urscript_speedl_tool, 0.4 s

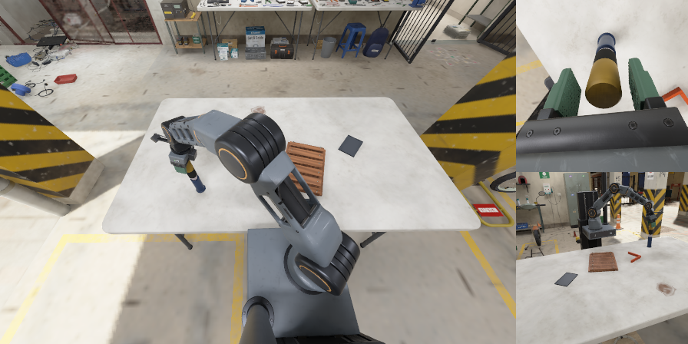R -293 556 408, -24 97 3, 14 0 99, 59. Base. Camera 773, 0 83 55, 100 0 0

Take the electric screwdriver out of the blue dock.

speedl(in_tool([-0.013, 0.002, 0.043, 0.00, 0.00, 0.00]), a=5)
rq_move(94)
set_base([0.000, 0.000, 0.000])
